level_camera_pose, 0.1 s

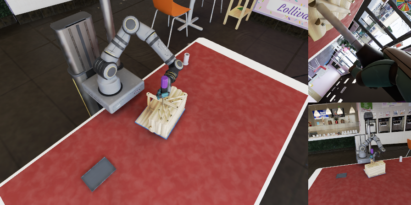R 12 690 582, -88 9 -46, 47 5 -88, 0, tips 31 55 85, 16 29 61, 5 28 60. Base. Camera 946, 1 79 61, 100 -1 0
R503672395412509454547505412000t500500500i500500500m500500500 B500500500

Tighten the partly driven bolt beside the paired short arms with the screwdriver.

R503672396412508454547506412000t498504498i502508483m500510487
